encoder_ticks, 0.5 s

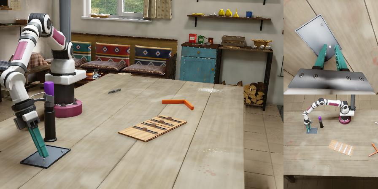R joints 78 60 71 11 61 17, 195 -479 789, 36 6 -93, 74 -63 24, 26. Camera 752 -1339 1242, -26 93 -25, 96 28 4
2930,2727,2857,2175,2736,2240,26

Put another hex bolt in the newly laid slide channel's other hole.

2817,2726,2809,1858,2757,2337,26
